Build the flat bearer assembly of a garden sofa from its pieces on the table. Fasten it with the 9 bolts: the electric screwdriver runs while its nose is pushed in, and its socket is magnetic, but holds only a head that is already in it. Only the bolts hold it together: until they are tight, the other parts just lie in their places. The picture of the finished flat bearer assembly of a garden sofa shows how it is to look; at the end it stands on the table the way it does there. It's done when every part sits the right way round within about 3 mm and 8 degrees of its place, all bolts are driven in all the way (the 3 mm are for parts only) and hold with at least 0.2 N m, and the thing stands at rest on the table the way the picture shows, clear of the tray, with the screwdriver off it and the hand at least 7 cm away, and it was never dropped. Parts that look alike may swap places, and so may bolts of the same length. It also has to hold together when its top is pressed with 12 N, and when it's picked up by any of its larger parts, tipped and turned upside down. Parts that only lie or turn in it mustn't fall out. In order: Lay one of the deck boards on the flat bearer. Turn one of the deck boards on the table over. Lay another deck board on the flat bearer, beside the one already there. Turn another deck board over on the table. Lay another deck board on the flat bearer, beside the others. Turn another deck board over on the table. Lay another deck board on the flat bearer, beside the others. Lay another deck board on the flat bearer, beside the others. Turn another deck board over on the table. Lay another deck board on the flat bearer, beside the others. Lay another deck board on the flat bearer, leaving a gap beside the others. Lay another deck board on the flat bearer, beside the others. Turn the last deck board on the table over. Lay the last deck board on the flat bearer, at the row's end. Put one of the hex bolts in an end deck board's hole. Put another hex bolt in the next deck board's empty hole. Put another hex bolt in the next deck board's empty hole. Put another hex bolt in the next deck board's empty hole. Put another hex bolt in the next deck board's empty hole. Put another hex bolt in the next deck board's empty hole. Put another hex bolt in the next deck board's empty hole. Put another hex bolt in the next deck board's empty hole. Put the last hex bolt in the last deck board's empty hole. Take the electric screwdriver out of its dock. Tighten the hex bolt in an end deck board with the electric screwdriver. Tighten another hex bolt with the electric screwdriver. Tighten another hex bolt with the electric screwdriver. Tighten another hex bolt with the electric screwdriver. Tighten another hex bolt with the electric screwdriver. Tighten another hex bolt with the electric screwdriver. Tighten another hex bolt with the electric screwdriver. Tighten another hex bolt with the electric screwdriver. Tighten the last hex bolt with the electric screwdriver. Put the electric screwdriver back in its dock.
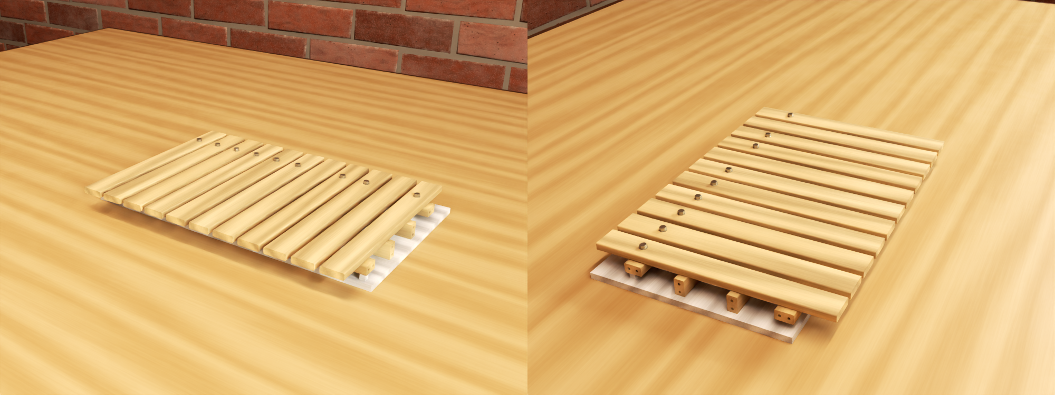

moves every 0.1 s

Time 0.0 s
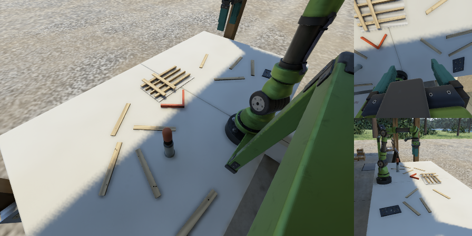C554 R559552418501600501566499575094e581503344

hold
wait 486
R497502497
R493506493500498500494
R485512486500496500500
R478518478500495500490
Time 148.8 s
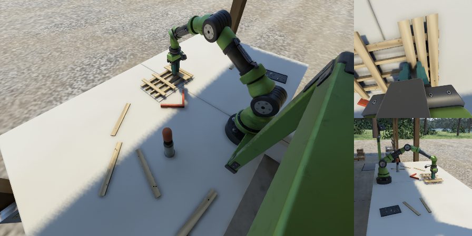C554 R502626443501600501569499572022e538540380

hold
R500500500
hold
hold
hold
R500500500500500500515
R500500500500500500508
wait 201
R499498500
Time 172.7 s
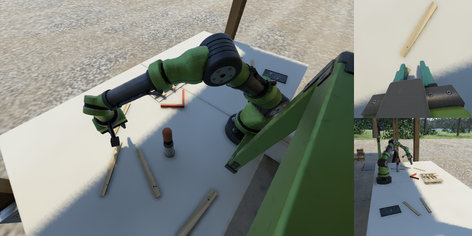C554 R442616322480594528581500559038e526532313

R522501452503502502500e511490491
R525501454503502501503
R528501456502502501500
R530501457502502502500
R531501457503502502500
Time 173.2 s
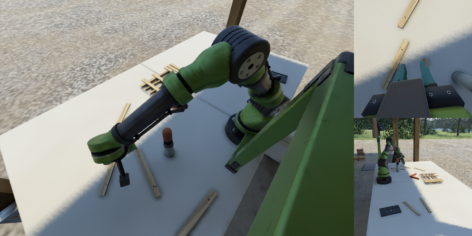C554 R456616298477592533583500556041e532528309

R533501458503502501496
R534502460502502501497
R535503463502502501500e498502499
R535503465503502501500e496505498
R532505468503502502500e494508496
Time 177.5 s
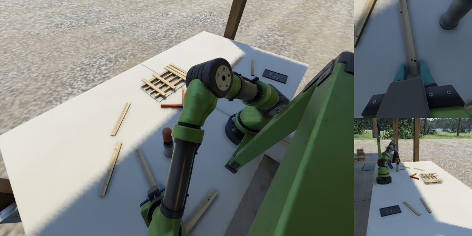C554 R486632268475588540585501552037e521541308

R500500500
hold
hold
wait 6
R500498500
R500493500
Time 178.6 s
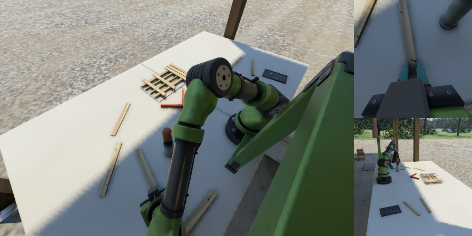C554 R486631268475588540585501552022e522540309

R500485501498500499500e500494510
R499473502494501496500
R497463505490503494500
R494460507487505493500
R493462510485507492500
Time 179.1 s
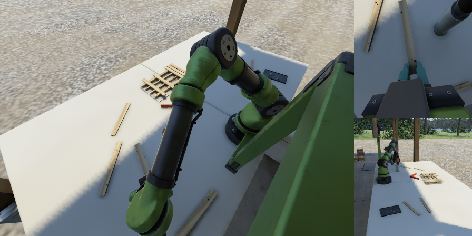C554 R484615271485595526588501547022e524533320

R492466514485509492500e504489538
R491470518485509493500
R489472519485510494500
R488473520485510494500
R488475521485510495500
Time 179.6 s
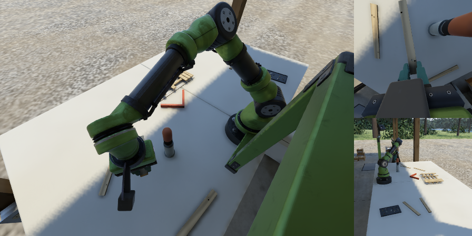C554 R479599281499600499595501531022e527528339

R488478523485510495500
R488478524484510496500e507503535
R486479525484509496500
R485481526484509497500
R484483527484510498500
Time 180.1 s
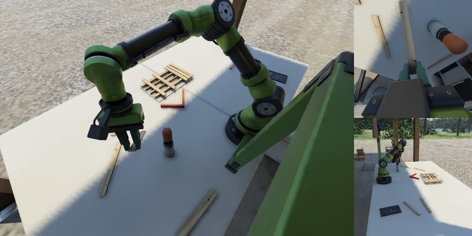C554 R472588294503595470599501513022e531529357

R484485527484510499500
R484486527484510499500e506514531
R484488527484509499500
R484490527484509500500
R484492526484510501500
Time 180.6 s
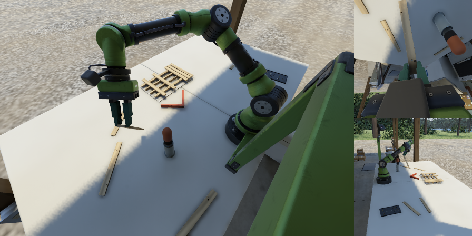C554 R463581308496582443600501495022e535536373

R484494526484510501500
R485495525484510502500
R486497524484510503500e509525526
R486499521484510503500
R487501520484509503500
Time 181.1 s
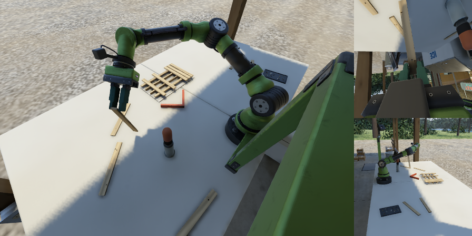C554 R455579321481561423597501476022e540548387

R487504519484509504500
R488507518484510505500
R489511516485510506500
R490513516486510506500
R494515518489509504500
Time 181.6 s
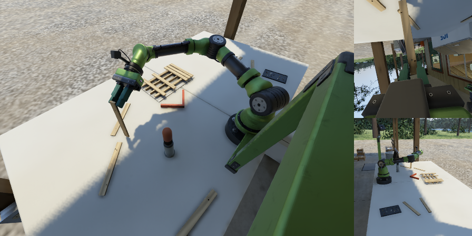C554 R449584330462536415591501459022e546564398

R499516521495507502500e514523512
R507515526504504498500
R513512532512501494500
R515515535517500491500
R516517535519500491500
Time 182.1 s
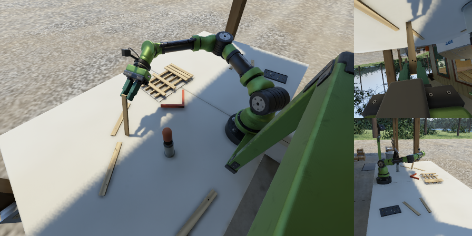C554 R454591346460549422589500455022e554563401

R516518533519500491500e508473495
R516519532519500491500
R515519530518500491500
R514519527518500491500
R513521525518500491500
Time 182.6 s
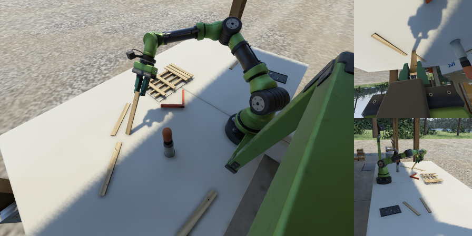C554 R462601362471577443589501455022e557550398

R512523522518500491500
R510525519518500491500e492487490
R509527517518500491500
R508529515517500491500
R506530513517500491500
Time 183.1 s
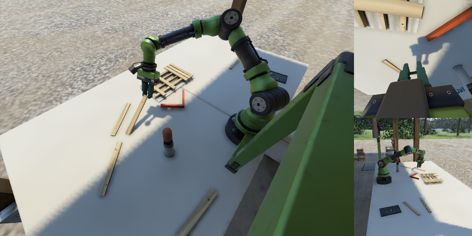C554 R467613371483593468589501455022e553543392

R505531511517500491500
R504531509517500492500
R503530507516500493500e479502487
R502527505513500493500
R501521503509500495500
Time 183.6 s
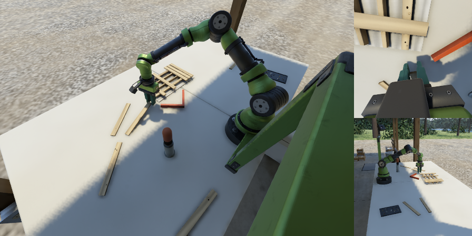C554 R469631376498600497589500455022e542542385

R501513501506500497500
R500506500
hold
R500500500
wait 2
R500500500500500500515
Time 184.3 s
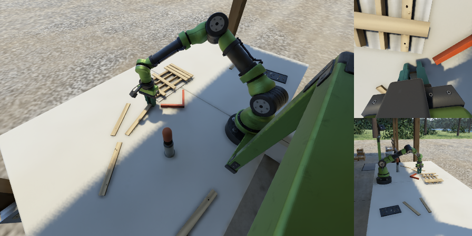C554 R469633376500600501590501455022e540543383

R500500500500500500510
hold
hold
hold
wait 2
R499497498
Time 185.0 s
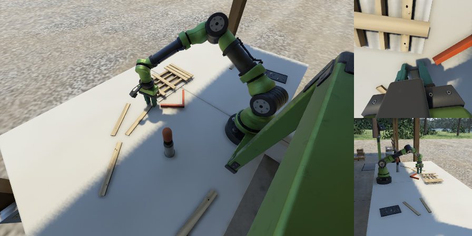C554 R469633376500600501589501455032e540543383

R498493495
R494489488500500500505
R490486480500500500504
R485485470
R482486465500500500506e484499483
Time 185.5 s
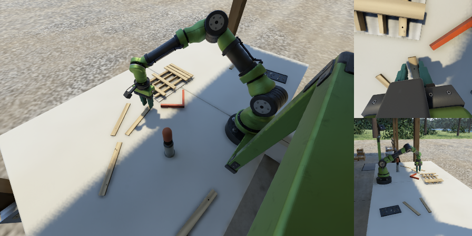C554 R465627367500600501589501455032e536540379

R482489464
R484491468
R488493476
R493496485
R497498492
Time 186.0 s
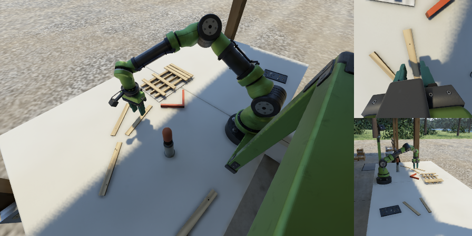C554 R457623353500600501589501455038e530541371

hold
hold
hold
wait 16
R499503499
R499507498500500500497
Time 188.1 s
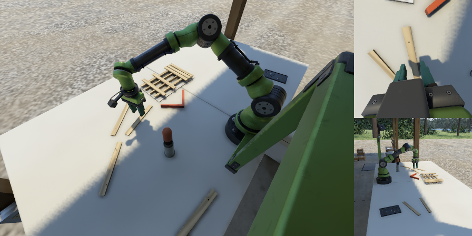C554 R457623352500600501589501455038e529541370

R499513497500500500507
R499518497e495511503
R498518497500499500500
R498516497
R498511498
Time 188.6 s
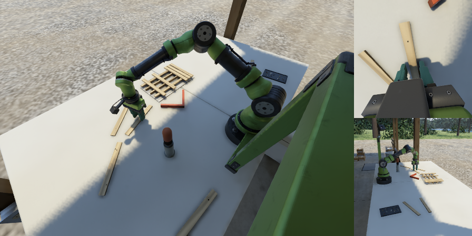C554 R456631350500600501590500456035e526546371

R499507499
R500503500500500500503
hold
R500500500500500500496
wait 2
R500499500500500500506
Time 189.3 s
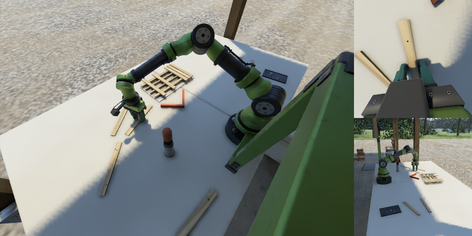C554 R456633350500600501590501456038e526547371

hold
R500500500
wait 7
R500500500500500500479
hold
hold
hold
hold
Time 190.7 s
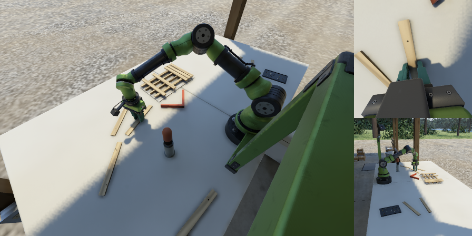C554 R456633350500600501590501456022e526547370

hold
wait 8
R500497501
R500493501
R502487503500502500500
R504483508500505500500
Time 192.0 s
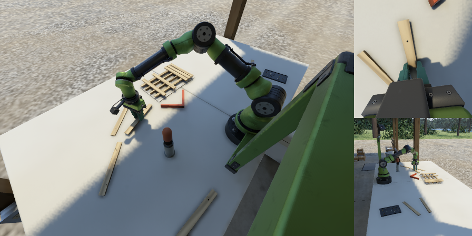C554 R456630351500600501589501455022e527545370

R508481516500509500500
R512482523500514500500
R515486528500517500500e519488513
R516490531500518500500
R515491531500518500500
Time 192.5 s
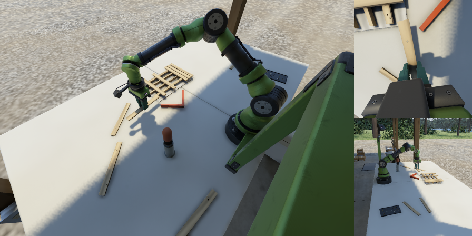C554 R462622361499600501577501437022e536538376

R513493530500518499500
R512493529500518499500
R514494530500519500500e515495510
R515495530500519500500
R514495530500518500500
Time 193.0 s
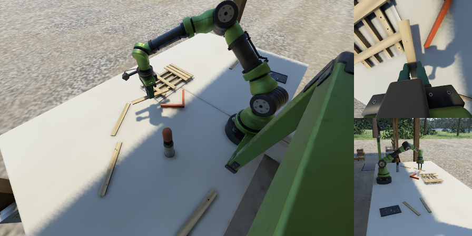C554 R470618379500600501548501412022e544535380

R513496529501518500500
R513496531501518500500
R513497530500518500500
R513498529500518500500e511501509
R513499529500519500500
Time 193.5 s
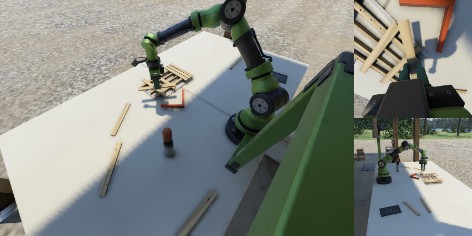C554 R477616395500600501516501401022e550533383

R513498529500519500500
R513498529500518500500
R513500530500518500500
R514502530500518499500
R514501529500519500500
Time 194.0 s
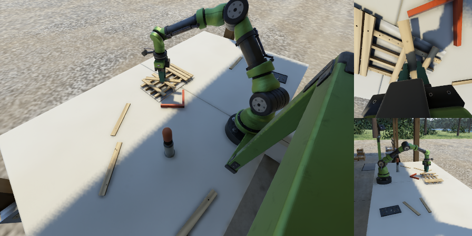C554 R484616411501600501482501402022e554534387

R513501529501519500500e507505508
R513501531501518500500
R513502530500518500500
R513504529500518500500
R513506529500518500500
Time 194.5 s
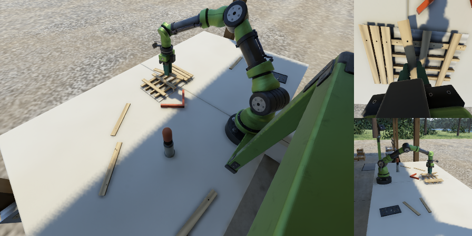C554 R491617427501600501450501414022e556537390

R513508528500517500500
R511510523500514500500
R508511516501510500500
R504510510501506500500
R502509504
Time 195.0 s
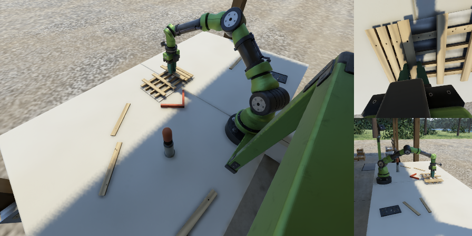C554 R496622438501600501431501427022e557542394

R500506500
R500503500500500500500
hold
hold
hold
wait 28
